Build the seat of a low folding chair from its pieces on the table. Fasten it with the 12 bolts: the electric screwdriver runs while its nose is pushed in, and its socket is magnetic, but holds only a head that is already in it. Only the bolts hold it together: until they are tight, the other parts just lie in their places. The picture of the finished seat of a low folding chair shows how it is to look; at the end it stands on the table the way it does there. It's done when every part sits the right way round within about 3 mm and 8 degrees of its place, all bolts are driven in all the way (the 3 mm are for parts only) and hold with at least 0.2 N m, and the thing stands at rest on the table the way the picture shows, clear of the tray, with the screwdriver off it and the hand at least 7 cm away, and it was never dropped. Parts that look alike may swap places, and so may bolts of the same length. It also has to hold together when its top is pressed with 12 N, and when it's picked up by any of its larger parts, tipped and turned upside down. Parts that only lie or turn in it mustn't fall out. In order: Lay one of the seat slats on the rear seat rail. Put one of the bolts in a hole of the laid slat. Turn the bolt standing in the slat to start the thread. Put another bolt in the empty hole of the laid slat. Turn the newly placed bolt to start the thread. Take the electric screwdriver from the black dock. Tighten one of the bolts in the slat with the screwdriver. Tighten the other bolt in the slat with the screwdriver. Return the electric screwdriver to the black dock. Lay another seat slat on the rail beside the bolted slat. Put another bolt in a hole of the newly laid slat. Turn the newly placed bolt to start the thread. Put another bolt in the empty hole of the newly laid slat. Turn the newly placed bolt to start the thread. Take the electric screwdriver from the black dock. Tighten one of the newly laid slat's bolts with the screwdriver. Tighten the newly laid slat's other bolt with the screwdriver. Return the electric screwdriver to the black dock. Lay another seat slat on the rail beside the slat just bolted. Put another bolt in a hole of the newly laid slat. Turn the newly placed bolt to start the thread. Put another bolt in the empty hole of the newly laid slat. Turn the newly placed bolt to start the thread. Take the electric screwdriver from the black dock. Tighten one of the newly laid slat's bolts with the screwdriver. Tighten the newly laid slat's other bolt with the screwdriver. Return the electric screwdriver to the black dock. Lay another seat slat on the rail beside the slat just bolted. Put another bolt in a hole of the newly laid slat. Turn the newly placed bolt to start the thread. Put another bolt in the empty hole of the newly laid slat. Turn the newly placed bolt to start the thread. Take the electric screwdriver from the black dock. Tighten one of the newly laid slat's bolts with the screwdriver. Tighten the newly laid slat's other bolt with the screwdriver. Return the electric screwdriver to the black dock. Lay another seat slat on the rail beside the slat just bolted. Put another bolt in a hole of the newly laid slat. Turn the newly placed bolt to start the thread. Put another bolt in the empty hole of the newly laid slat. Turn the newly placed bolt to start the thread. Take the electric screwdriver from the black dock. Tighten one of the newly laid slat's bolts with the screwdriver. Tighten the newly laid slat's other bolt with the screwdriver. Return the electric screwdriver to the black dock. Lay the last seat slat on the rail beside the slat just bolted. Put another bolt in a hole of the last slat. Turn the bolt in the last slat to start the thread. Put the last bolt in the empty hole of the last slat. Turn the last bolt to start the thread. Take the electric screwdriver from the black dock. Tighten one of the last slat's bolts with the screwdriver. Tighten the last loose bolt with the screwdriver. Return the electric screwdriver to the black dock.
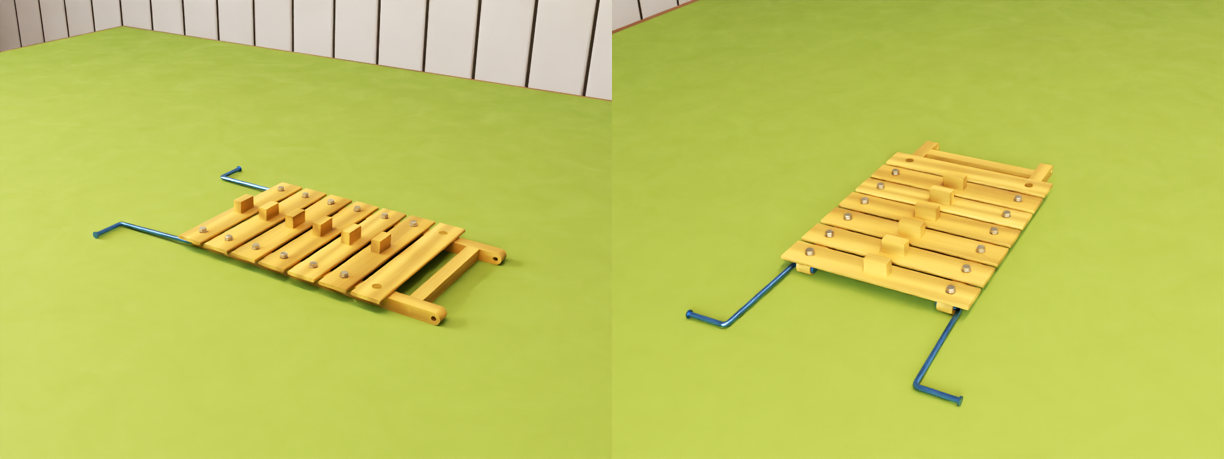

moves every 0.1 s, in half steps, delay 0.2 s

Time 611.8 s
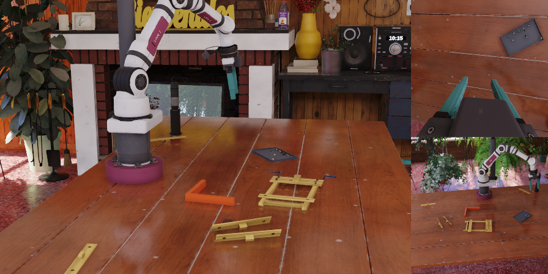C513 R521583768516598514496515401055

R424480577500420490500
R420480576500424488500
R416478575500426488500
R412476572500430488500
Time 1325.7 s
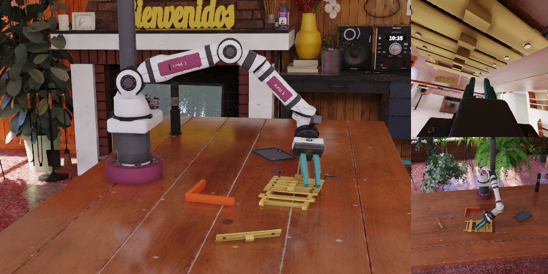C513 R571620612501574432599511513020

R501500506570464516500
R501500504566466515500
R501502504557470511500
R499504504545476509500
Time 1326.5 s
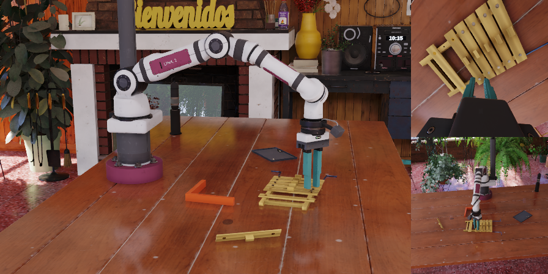C513 R571623613500600500584500555020

hold
R500504500
hold
hold
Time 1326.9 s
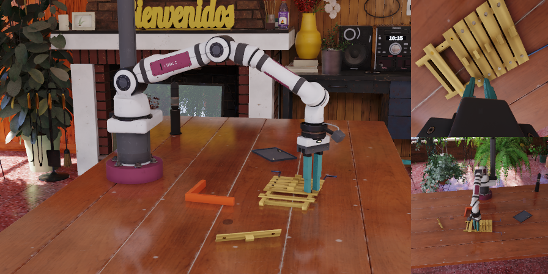C513 R571625613499600502583500555020

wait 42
R500502500
R500502500500500500493
hold
hold
R500500500500500500495
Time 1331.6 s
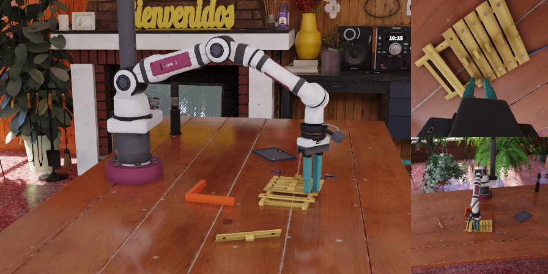C513 R571625613499600502584500555016

hold
R500500500500500500497
hold
hold
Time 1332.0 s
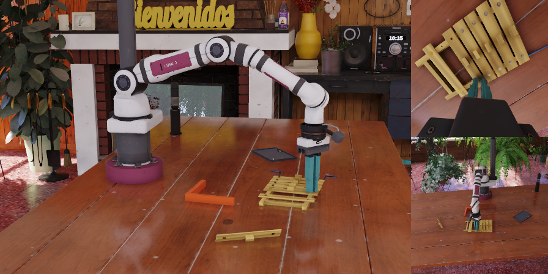C513 R571625613499600502584500555007

R500500500500506500500
R500502500500542500500
R500502500500584498500
R500502500500606498500
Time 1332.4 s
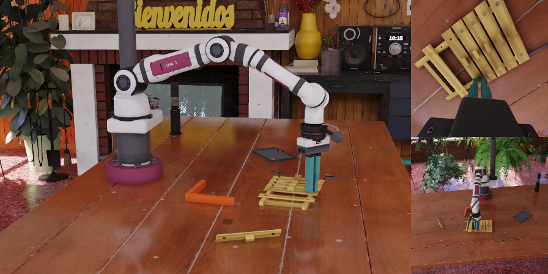C513 R571625613499600502586500550006

R500502500500612500500
R500502500500612500500
R500502500498612500500
R500502500498614500500
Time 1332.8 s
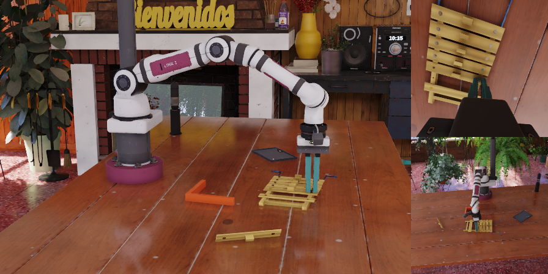C513 R570625612501600501594499466006

R500502500500612498500
R502502500500612498500
R502502500500614500500
R502502498500612500500
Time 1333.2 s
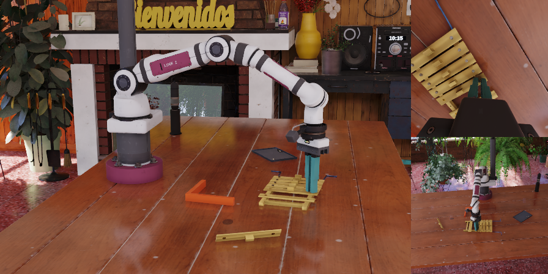C513 R569625613502600499538498407006

R500502498498612498500
R500502500498612498500
R500502500500608498500
R500502500500572500500
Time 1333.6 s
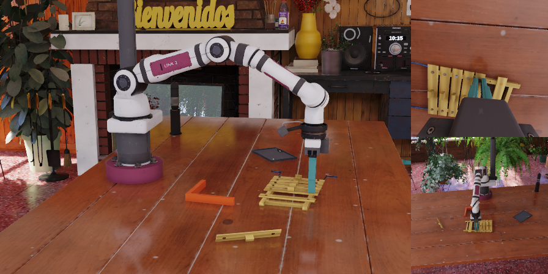C513 R568625614501600497467498406006

hold
R500502498500504500500
hold
hold
